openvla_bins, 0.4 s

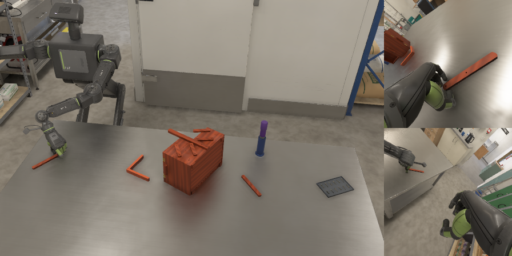R -1062 -271 2027, -1 80 60, 13 59 -79, 19, tips 17 23 106, 17 70 108, 6 44 74, -10 40 66, -22 39 60. L -702 149 2012, -1 80 60, -73 -42 55, 16, tips 17 -25 106, 17 -69 107, 7 -44 74, -10 -40 66, -22 -39 59. Base. Camera 2090, 1 -80 -60

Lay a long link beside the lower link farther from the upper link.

128 128 128 128 128 128 50 128 128 128 128 128 128 128 128 128 128 128 128 128 128 128 128 128 128 128 128 128 17 128 125 128 129 131 128 128 128 125 128 128 125 128 128 126 128 128 128
